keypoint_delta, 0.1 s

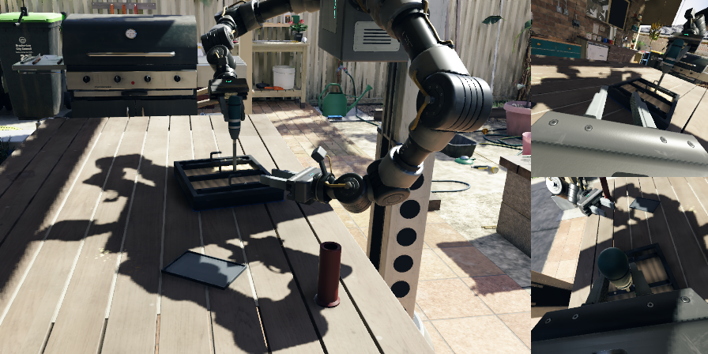R -83 333 1419, 23 63 -74, -96 0 -29, 36. L 20 412 1139, -85 2 53, 53 -1 85, 40. Base. Camera 543, 1 34 94, 100 -2 0

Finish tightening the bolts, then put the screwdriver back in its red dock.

R500500500491500497509500503 L500500500 B500500500
